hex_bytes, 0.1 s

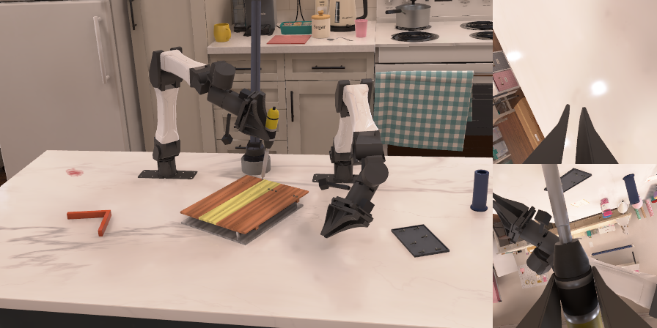R 24 617 1704, 84 39 -37, 42 -6 91, 32. L 154 797 1462, -55 71 -44, 67 69 27, 11. Camera 1634, -2 38 93, 100 6 0

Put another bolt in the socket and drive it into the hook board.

82984D80A831813805A2A7B78637EA7867D6734D9E
